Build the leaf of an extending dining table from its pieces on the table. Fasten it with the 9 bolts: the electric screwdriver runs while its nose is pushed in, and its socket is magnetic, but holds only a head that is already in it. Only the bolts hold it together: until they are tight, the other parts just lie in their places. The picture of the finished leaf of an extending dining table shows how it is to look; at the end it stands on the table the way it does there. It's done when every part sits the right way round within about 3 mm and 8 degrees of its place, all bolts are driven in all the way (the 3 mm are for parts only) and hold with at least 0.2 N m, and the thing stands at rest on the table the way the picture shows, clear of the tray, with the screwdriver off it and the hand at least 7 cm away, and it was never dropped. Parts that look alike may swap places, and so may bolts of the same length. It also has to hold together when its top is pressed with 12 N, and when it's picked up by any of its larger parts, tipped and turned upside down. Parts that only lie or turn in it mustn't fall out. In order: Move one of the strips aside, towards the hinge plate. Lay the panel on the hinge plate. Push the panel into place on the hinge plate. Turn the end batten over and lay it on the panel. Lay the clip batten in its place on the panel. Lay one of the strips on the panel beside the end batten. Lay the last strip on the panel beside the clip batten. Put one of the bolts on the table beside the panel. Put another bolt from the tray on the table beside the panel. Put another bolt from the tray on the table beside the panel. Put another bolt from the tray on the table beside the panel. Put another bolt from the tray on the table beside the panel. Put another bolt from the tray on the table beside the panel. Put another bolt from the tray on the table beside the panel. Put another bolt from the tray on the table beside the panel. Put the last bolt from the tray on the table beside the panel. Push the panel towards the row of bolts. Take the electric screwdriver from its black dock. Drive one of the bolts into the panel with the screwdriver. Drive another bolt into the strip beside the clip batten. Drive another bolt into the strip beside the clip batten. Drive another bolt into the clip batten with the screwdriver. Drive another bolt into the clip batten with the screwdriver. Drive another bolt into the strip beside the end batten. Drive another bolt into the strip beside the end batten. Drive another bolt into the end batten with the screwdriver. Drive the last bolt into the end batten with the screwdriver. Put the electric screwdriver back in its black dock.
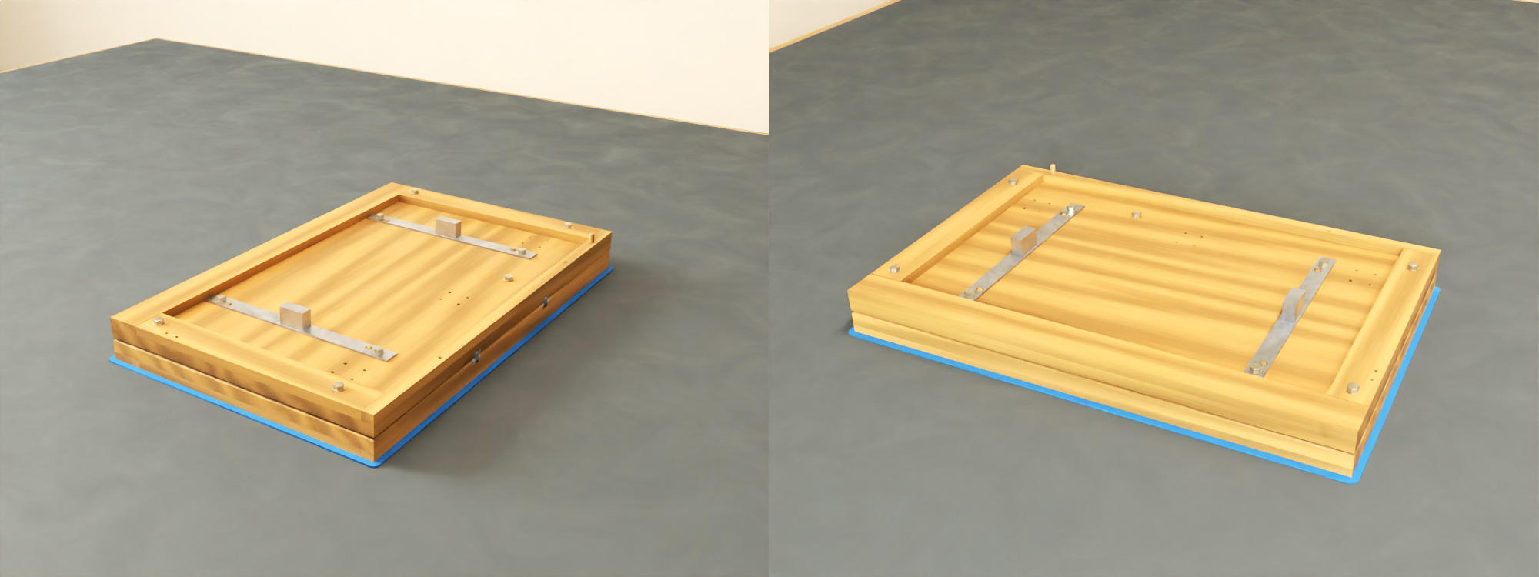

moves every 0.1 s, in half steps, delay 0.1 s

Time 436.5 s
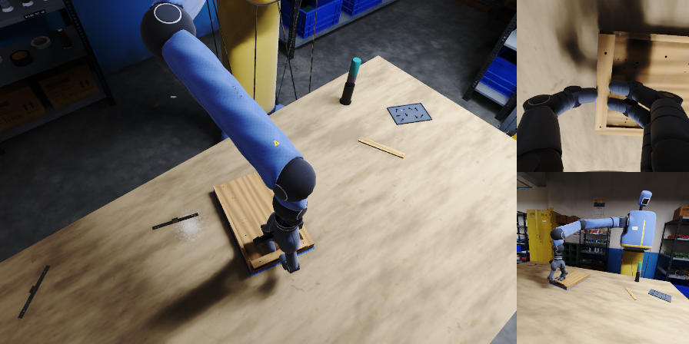C554 R519732345497600499459500591015t500481658i515518660m485518660e454609424

R499502502
R501502503
R500500504
R504498506
hold
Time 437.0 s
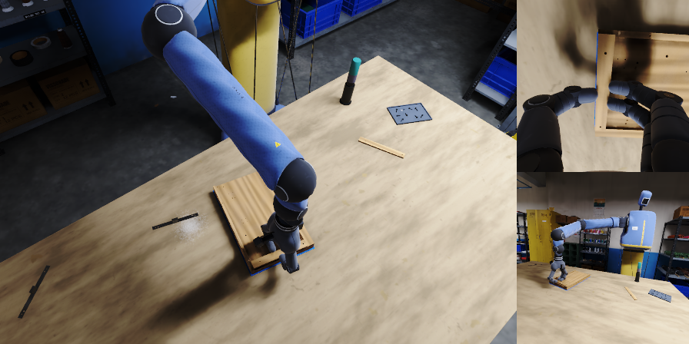C554 R519733345496600499459500591015t500481658i515518660m485518660e455610424

R502498505502500496500
R500500504502500494500
R498500504502500494500
R499498502502500496500
hold
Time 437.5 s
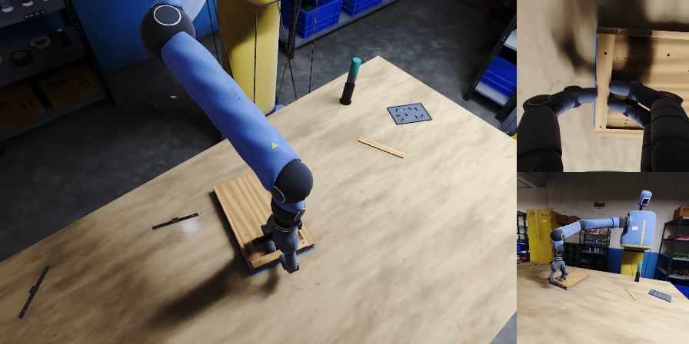C554 R519734346499600500459500591015t500481658i515518660m485518660e454610424

hold
hold
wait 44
Rm500498500
hold
hold
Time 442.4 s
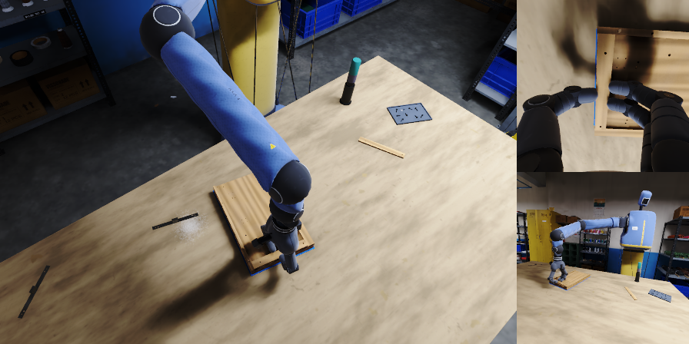C554 R519734346500600500459500591015t500481658i515518660m485518660e453610424

Rm500498499
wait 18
R501498503
Rt500503499
R501498503
hold
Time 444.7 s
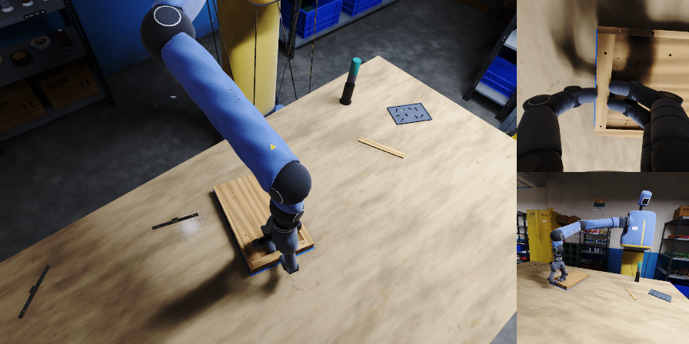C554 R519734346500600500459500591015t500481659i515518660m485518660e454611424

R501498503
hold
R502498501
hold
R500498504
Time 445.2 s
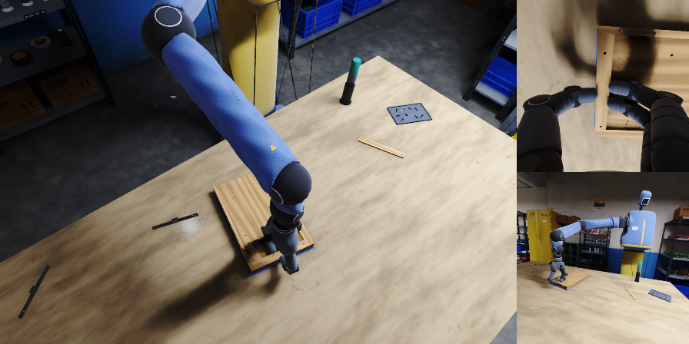C554 R519735345500600500459500591015t500481659i515518660m485518660e454611424

hold
R500498506
hold
hold
R501496503t500503498i500498499
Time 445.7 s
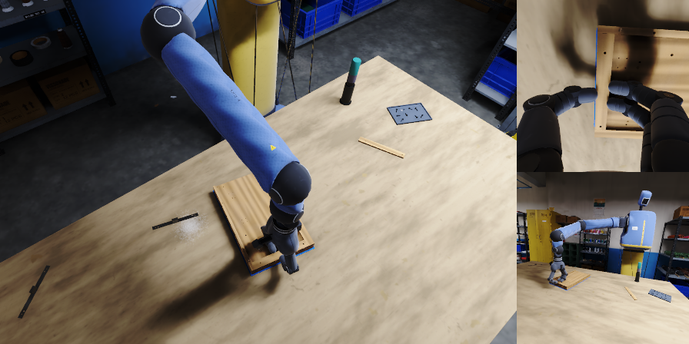C554 R519735346500600500459500591015t500480659i515517660m485518660e454611424

hold
R501498503
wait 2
Rm500497499
hold
Re504532506
Re504532506
Re504532506
Re504532506
Re504532506
Re504532506
Re504532506
Re504532506
Re504532506
Re504532506
Re504532506
Re504532506
Re504532506
Re504532506
Re504532506
Re504532506
Re504532506
Re504532506
Re504532506
Re504532506
Re504532506
Re504532506
Re504532506
Re504532506
Re504532506
Re504532506
Re504532506
Re504532506
Re504532506
Re504532506
Re504532506
Re504532506
Re504532506
Re504532506
Re504532506
Re504532506
Re504532506
Re504532506
Re504532506
Re504532506
Re504532506
Re504532506
Re504532506
Re504532506
Re504532506
Re504532506
Re504532506
Re504532506
Re504532506
Re504532506
Re504532506
Re504532506
Re504532506
Re504532506
Re504532506
Re504532506
Re504532506
Re504532506
Re504532506
Re504532506
Re504532506
Re504532506
Re504532506
Re504532506
Re504532506
Re504532506
Re504532506
Re504532506
Re504532506
Re504532506
Re504532506
Re504532506
Re504532506
Re504532506
Re504532506
Re504532506
Re504532506
Re504532506
Re504532506
Re504532506
Re504532506
Re504532506
Re504532506
Re504532506
Re504532506
Re504532506
Re504532506
Re504532506
Re504532506
Re504532506
Re504532506
Re504532506
Re504532506
Re504532506
Re504532506
Re504532506
Re504532506
Re504532506
Re504532506
Re504532506
Re504532506
Re504532506
Re504532506
Re504532506
Re504532506
Re504532506
Re504532506
Re504532506
Re506532507
hold
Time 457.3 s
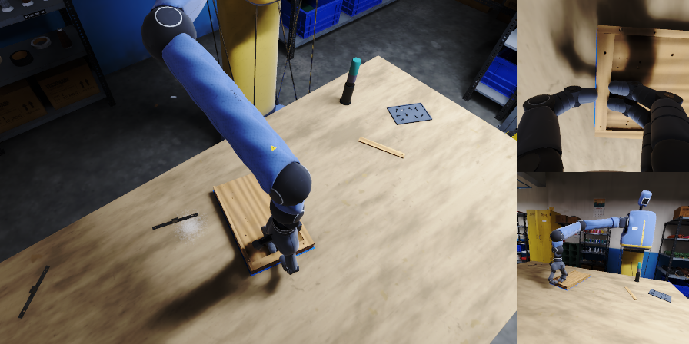C554 R519735345500600500459500591014t500481658i515518660m485518660e454613424

hold
Ri500498500
Rt500502499
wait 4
Rm500498499
Rt500501500i500499500m500499500
Rt500499500i500501500m500501500
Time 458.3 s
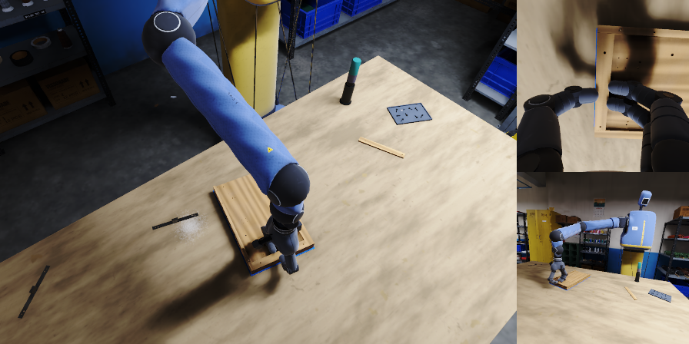C554 R519735346500600500459500591013t500482658i515517660m485517660e453614425

Rt500498500i500502500m500502500
Rt500496500i500504500m500504500
Rt500495500i500505500m500505500
Rt500493500i500506500m500506500
Rm500505500
Rt500497500
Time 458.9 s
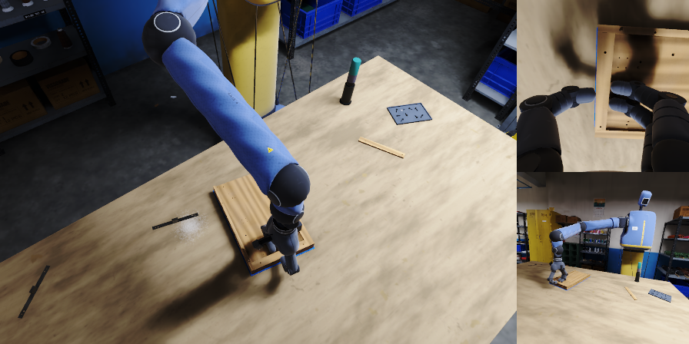C554 R519735345500600500459500591025t500475658i515523660m485523660e453614425

hold
hold
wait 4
R498490504
R498484504
R498474504
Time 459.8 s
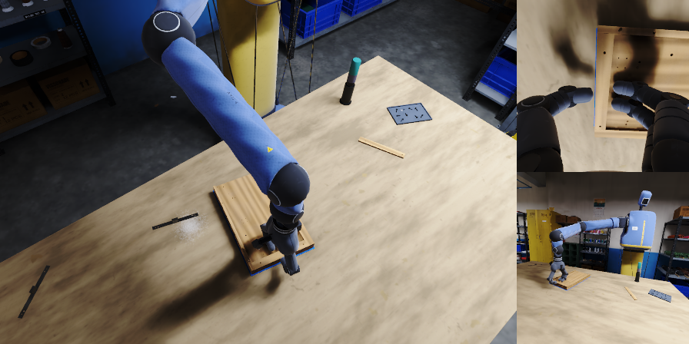C554 R519734346500600500459500591029t500473658i515525660m485525660e453614425

R501464503
R501464503
R501472503
R501484503
hold
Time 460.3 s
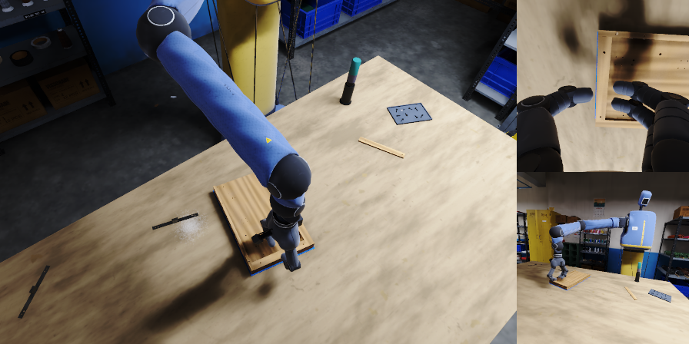C554 R519728345500600500459500591029t500473658i515525660m485525660e451611424

hold
R498496504
hold
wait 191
R501490503
R502482505
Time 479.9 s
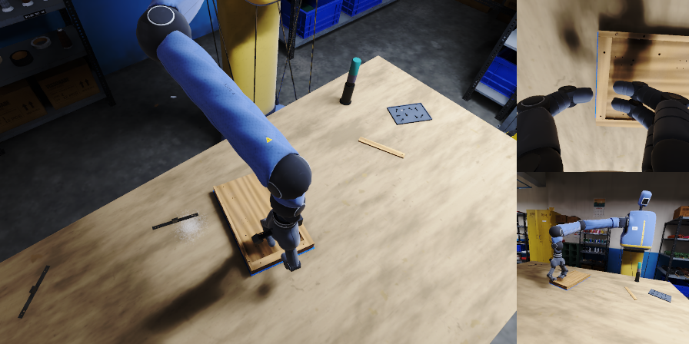C554 R519728346500600500459500591029t500473658i515525660m485525660e451611424

R511474515500502500500
R524470527500506500500e502484496
R540474544500510500500e504478495
R555480561500514500500e508480497
R563484573500518500500e512482496
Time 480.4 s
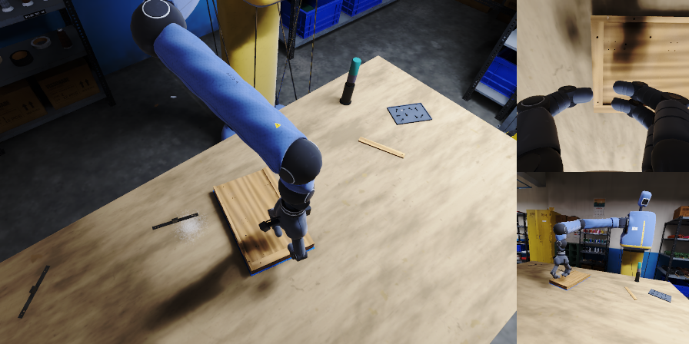C554 R525722352500600500464500593029t500473658i515525660m485525660e450607424

R563488578500518500500i500501500e515484495
R565488578503518499500
R569488575503518499500e529484492
R568492577502518501500
R567488575500518500500e533492492
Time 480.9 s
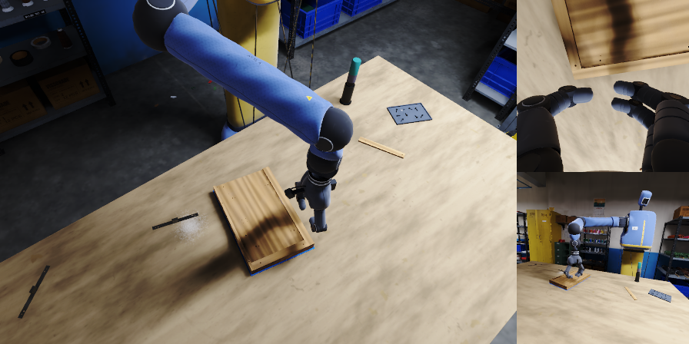C554 R544720373500600500481500598029t500473658i515525660m485525660e454601422

R566492577501518498500e536486491
R567492575501518498500
R565492574502518501500e543500494
R567496575502518501500e551496492
R568498573502518501500e555486492
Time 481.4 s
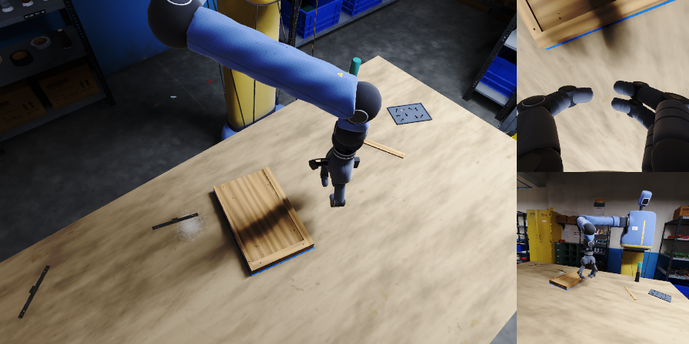C554 R562719392500600500498500600029t500473658i515525660m485525660e464599420

R565500574500518500500
R563502573500518500500
R566502577501518498500e554512500
R567502579503518499500e565488499
R567500579500518500500
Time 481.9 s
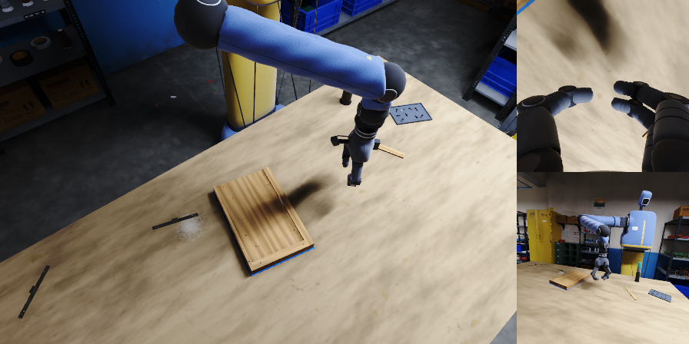C554 R577720409500600500513500599029t500473658i515525660m485525660e475599420

R567504579500518500500e566506501
R566502577501518498500
R562504575500518500500
R562506575500518500500e575496507
R566508577500518500500e581488509
